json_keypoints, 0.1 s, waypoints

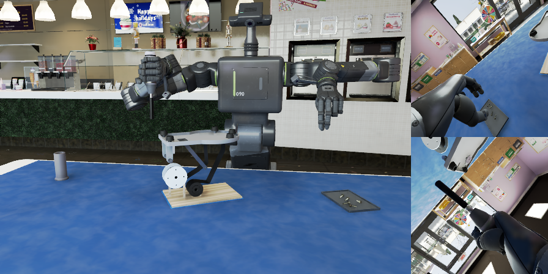R 566 -344 372, 71 -70 -3, 70 71 -8, 0, tips 34 64 103, 19 36 72, 5 34 71, -9 30 68, -20 29 67. L 489 247 213, 26 -1 -96, -96 6 -26, 36, tips 15 -21 124, 24 -72 125, 6 -73 125, -10 -40 66, -21 -39 59. Base. Camera 1548 63 381, -97 -17 -20, -18 98 -1
{"right": {"points": [480.7, -259.6, 374.9, 559.4, -350.7, 372.6, 573.3, -336.4, 371.0], "thumb": [34.5, 64.4, 102.8], "index": [19.3, 35.8, 72.2], "middle": [5.4, 33.9, 71.4], "ring": [-8.7, 29.7, 68.4], "little": [-20.4, 28.9, 67.3]}, "left": {"points": [457.1, 248.9, 329.0, 461.6, 249.1, 205.9, 515.6, 245.6, 220.6], "thumb": [14.6, -21.4, 124.1], "index": [23.9, -72.1, 125.3], "middle": [5.8, -72.6, 125.1], "ring": [-9.6, -40.5, 65.9], "little": [-21.1, -39.5, 59.1]}, "base": [0.0, 0.0, 0.000]}

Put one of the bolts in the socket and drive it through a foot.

{"right": {"points": [477.0, -224.1, 392.2, 567.2, -303.7, 386.9, 579.0, -287.7, 385.1], "thumb": [32.0, 74.7, 96.0], "index": [20.3, 43.8, 51.2], "middle": [5.2, 41.5, 52.9], "ring": [-10.1, 41.1, 46.1], "little": [-21.3, 40.9, 45.4]}, "left": {"points": [458.6, 249.1, 329.5, 461.3, 249.1, 206.2, 515.8, 245.8, 220.3], "thumb": [14.5, -21.4, 124.6], "index": [23.9, -72.0, 125.3], "middle": [5.8, -72.7, 125.1], "ring": [-9.7, -41.1, 65.1], "little": [-20.9, -39.5, 59.1]}, "base": [0.1, 0.0, 0.001]}
